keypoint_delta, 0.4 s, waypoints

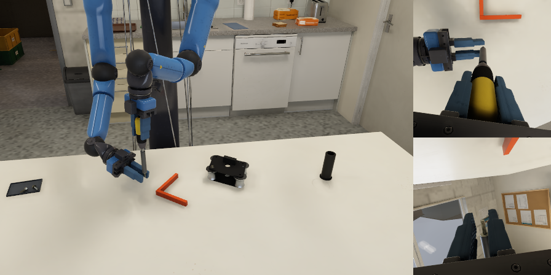R -213 677 934, 84 22 -50, 51 0 86, 20. L -204 509 929, -6 100 -6, 75 0 -67, 31. Base. Camera 802, 0 49 87, 100 -1 0

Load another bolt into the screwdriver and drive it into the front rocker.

R490496506502501505498501497 L500499500477500521523500480
